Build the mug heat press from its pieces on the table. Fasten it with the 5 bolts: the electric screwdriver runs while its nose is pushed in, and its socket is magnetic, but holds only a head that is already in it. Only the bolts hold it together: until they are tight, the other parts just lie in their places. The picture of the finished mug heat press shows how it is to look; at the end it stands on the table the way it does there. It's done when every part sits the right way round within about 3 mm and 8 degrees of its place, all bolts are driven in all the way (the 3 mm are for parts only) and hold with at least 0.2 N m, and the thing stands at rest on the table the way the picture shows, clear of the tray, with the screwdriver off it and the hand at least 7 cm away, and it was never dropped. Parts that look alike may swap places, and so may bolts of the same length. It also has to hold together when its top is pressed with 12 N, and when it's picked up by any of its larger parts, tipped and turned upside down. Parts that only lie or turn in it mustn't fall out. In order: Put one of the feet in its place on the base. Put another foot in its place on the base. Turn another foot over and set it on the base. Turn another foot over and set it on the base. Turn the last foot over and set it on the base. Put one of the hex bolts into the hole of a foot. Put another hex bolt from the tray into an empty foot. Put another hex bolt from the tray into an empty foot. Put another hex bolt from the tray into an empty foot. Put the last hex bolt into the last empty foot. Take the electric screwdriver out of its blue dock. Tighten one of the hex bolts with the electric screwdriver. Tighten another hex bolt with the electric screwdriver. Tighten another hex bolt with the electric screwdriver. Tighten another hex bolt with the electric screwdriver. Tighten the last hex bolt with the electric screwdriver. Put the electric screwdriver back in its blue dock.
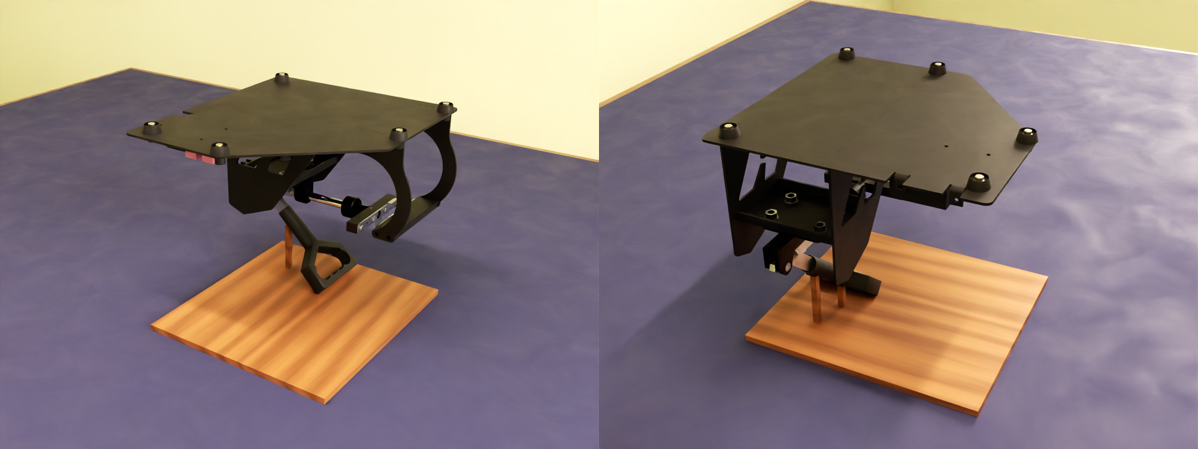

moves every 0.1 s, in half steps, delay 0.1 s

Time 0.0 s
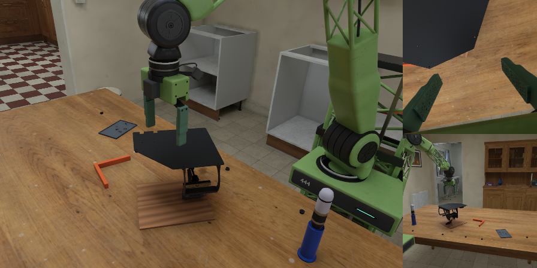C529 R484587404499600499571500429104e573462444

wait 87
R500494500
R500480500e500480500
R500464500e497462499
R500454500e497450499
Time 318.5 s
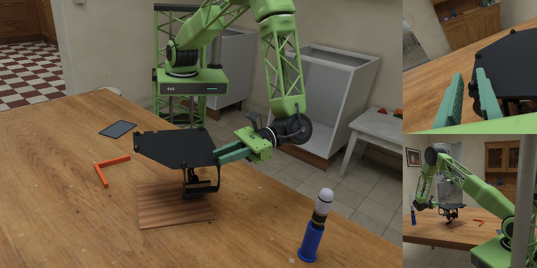C529 R512607410412520457457501590022e542500496

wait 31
R500502500
R500506500
R500506500
hold
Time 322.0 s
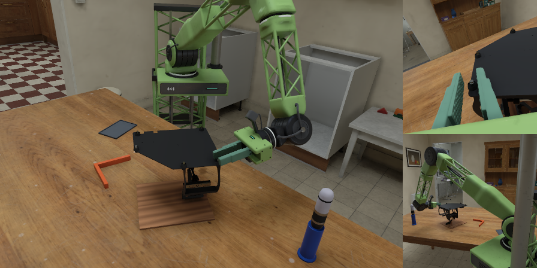C529 R512608410412520457457501590022e542501495

R500500500500500500488
R500500500
hold
hold
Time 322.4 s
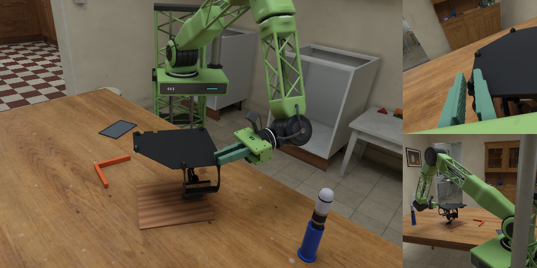C529 R512608410412520457457501590014e542501495

hold
R500500500500500500496
R498498501500500500504
R499498503
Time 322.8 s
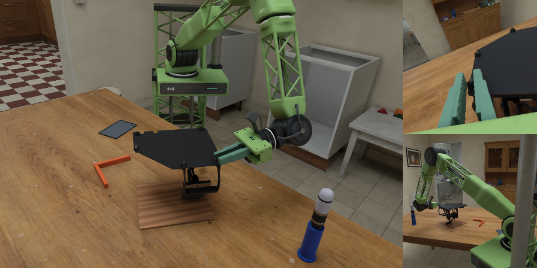C529 R512608410412520457457501590014e542501495

hold
R500500500
hold
hold
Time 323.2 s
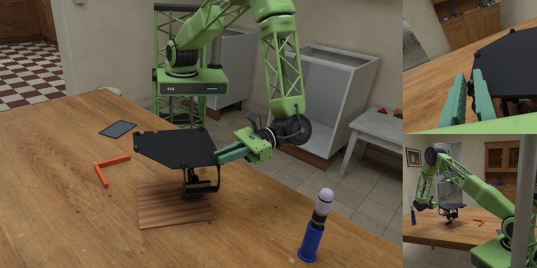C529 R512608410412520457457501590013e542500495

R502500499
hold
R500502500500500500514
R500502500500500500509
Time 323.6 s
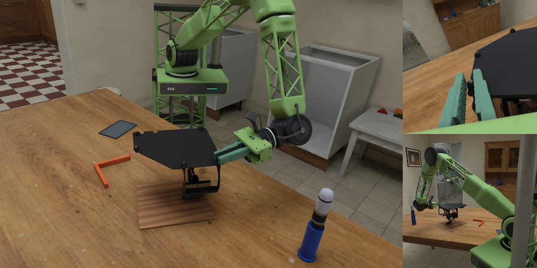C529 R512608410412520457457501590013e542500495

hold
hold
hold
hold
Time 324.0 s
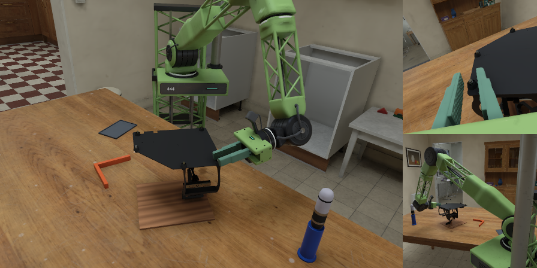C529 R512608410412520457457501590022e542501495

hold
hold
hold
hold
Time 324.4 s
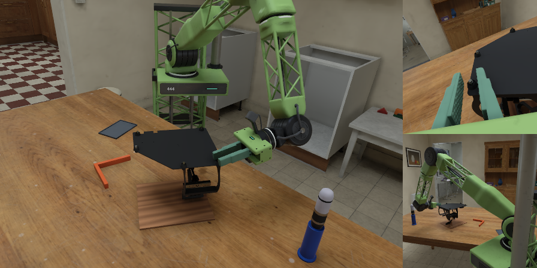C529 R512608410412520457457501590022e542501495

hold
hold
hold
hold
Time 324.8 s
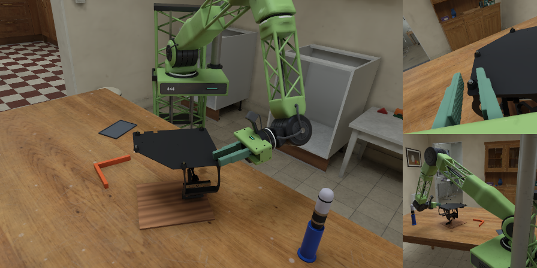C529 R512608410412520457457501590022e542501495

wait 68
R500494500
R500484500
R504472499499504496500
R514464497496512489500
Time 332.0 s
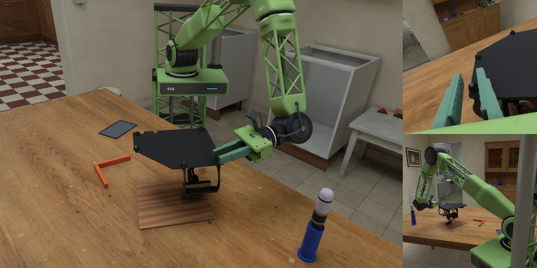C529 R512605410411521458458502591022e541498497

R523466494493518481500
R530476493489520476500
R533486492488522474500
R534492489490524474500
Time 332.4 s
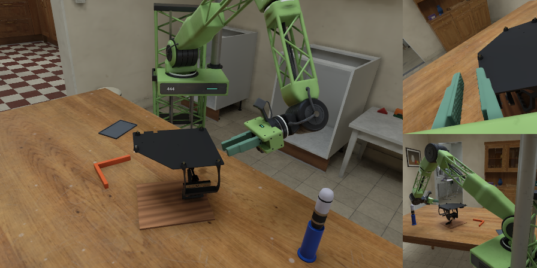C529 R517600409410531468470512595022e542496499

R536496487490524472500
R538498486490522472500
R542498487490522474530
R544500486492522473500
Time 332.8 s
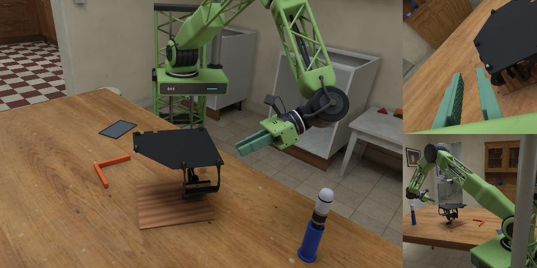C529 R527599406415549482494525597023e543497498

R545502483492522471500
R543502484490522472500
R542504482490522472500
R542502482490522472500
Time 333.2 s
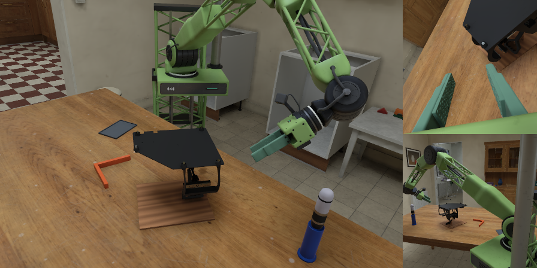C529 R537599403425565492517531594053e543499497

R542500482490522472500
R545502483490522472500
R545502483492522471500
R544500482492522473500
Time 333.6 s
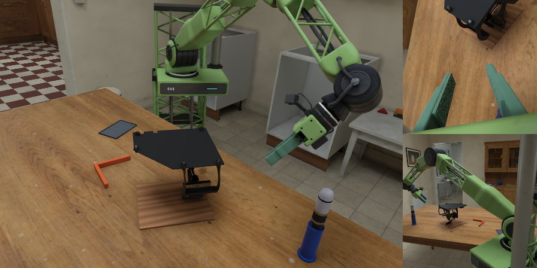C529 R547600399439579498539532587052e542502495

R546498481492524473500
R550500480492524471500
R550500480493522470500
R550500480493522470500
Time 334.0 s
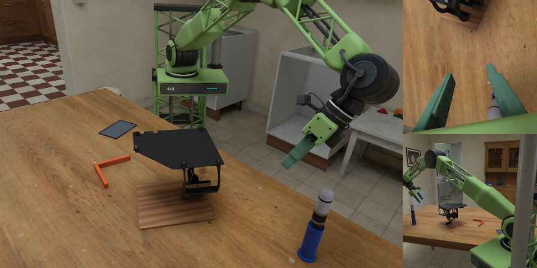C529 R558600395457590503560526576053e541506492

R549502478492522471500
R545502477492524471500
R543504478492524473500
R542508476492524473500
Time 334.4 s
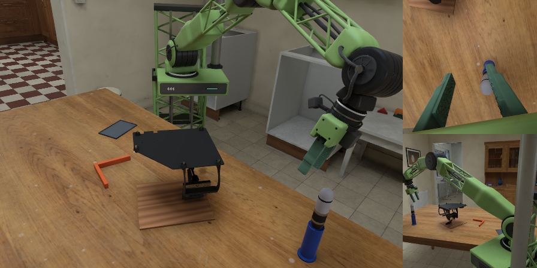C529 R568600390477597503576516562053e540508489

R540514477492524471500
R536520476490524474500
R531536480492522477500
R525564487496514482500
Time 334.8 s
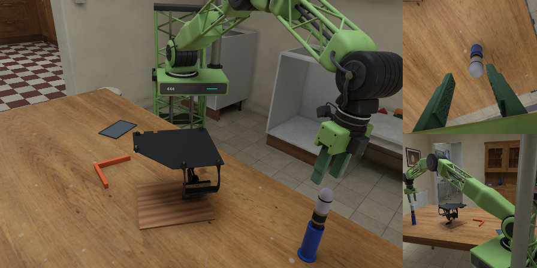C529 R577605385496600500588504547052e538511487

R512580491498508490500
R503572497499504496500
R500554500
R500534500
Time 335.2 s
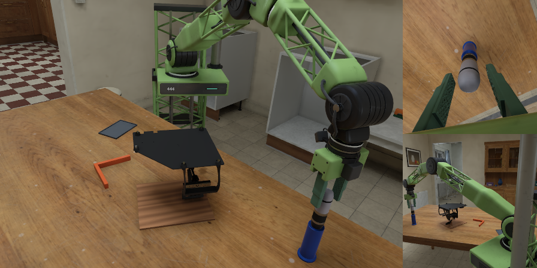C529 R578620384500600499590500543053e538516484

R500524500
R500514500
R498510501
R498508501
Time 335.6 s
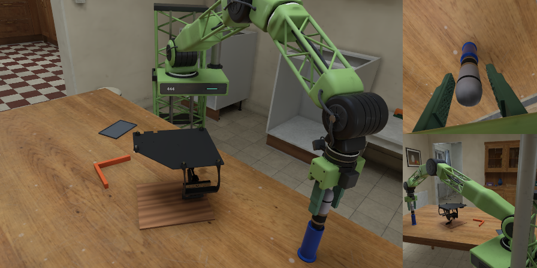C529 R578623384500600499590500543052e538518483

R500506500
hold
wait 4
R500502500
hold
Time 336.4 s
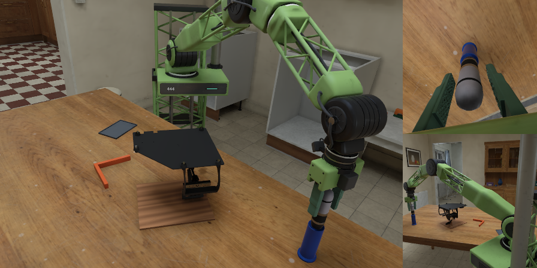C529 R578624384500600499590500543052e538518483

hold
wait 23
R498504501
R498510501
R498514501
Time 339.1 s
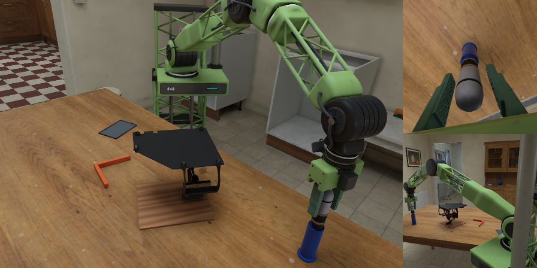C529 R578625384500600499590500543052e538518483

R501514502
hold
R500502500
R500500500500500500460
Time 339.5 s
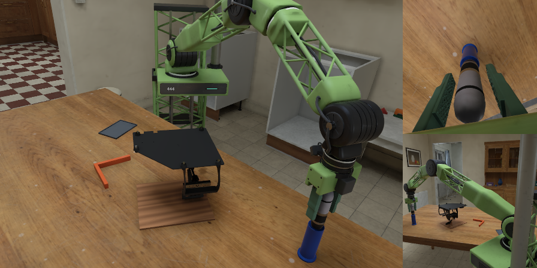C529 R578627384500600499590500543053e539519483

R500500500500500500460
R500500500500500500460
R500500500500500500460
hold
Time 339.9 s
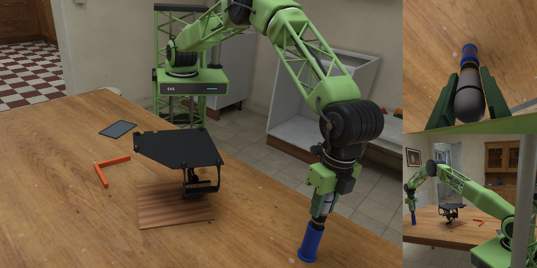C529 R578627384500600499590500543032e539519483

hold
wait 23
R500498500
R500494500
R500488500
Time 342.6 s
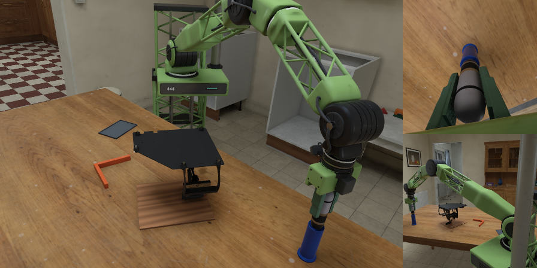C529 R578627384500600499590501543032e539519483

R500484500
R500478500
R500468500
R500450500
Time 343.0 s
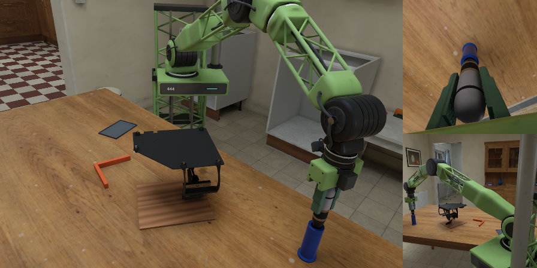C529 R578622384500600499590500543032e538517484

R500428500
R500408500
R501400502
R493406509
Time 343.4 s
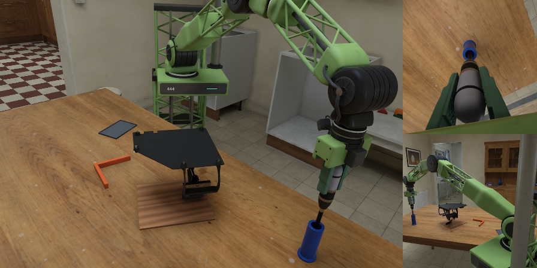C529 R578604384500600498590500543032e537510487

R471420530501500502500
R448438551
R436460564501500502500
R432474570
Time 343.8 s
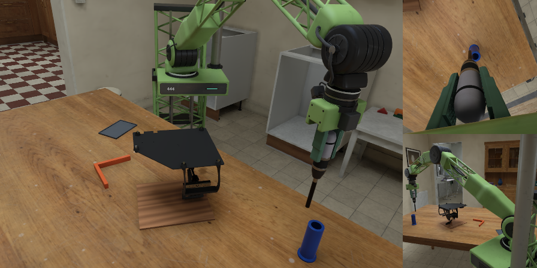C529 R570591392500600498590501543032e533497494

R431478574503500503500
R431474574
R430474570
R430474570503500501500
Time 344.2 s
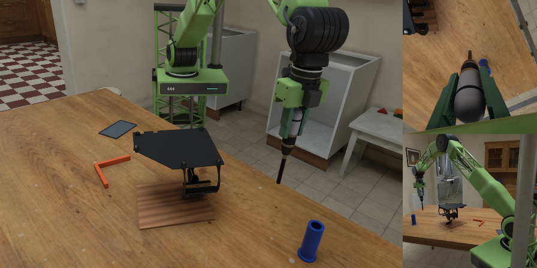C529 R553586409498600499590502543032e521475509

R431474574
R433476574501500502500
R431476572501500502500
R433478572
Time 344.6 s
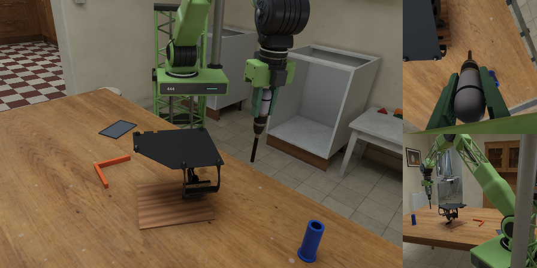C529 R538581426497600500590503543032e512461521

R433478572501500502500
R433478572
R431476572501500504500
R432476570
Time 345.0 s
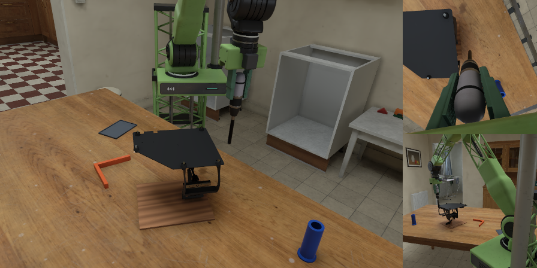C529 R525577439497600499590503543032e505452531

R438476563
R447480553
R459490540
R474496529499500503500
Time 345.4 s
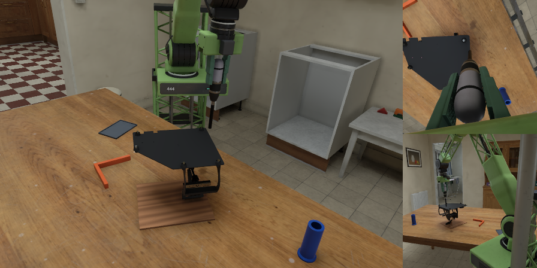C529 R512573452496600500590504543032e498443543

R483502517
R491502512500500500500
R497502503
hold
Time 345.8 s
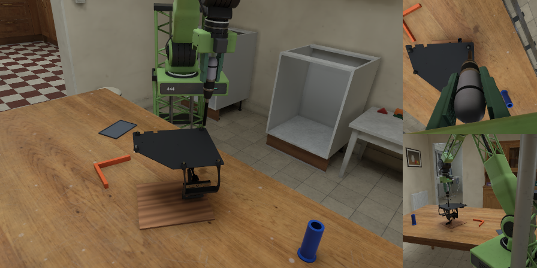C529 R509574456495600499590505543032e496441547

R500498500
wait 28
R498498501
R495500504499500498500
R489500506498500494500
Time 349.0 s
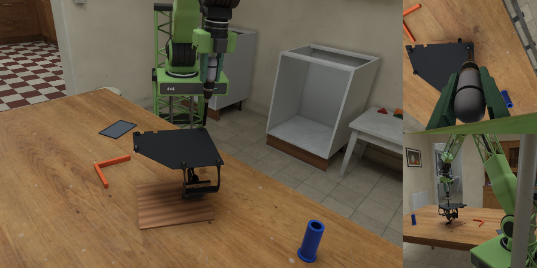C529 R509574456495600499590505543032e495441547

R482500509499500492500
R480500509498500490500
R480502509498500488500
R482504509498500488500
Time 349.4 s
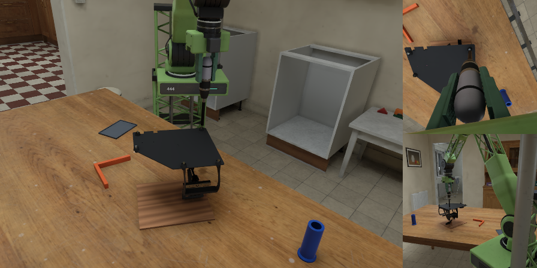C529 R505574458502600498590499543032e491440549

R487504505498500490500
R492504503
R498502501
R502504499
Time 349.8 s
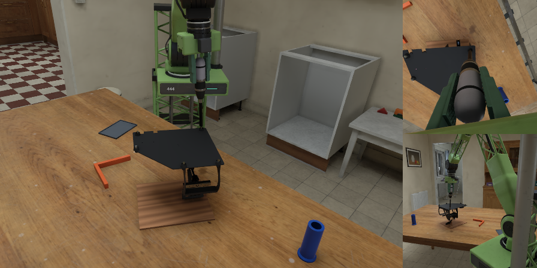C529 R503576459508600497590494543032e489439549

R502506499
R500506500
R500508500
R500508500
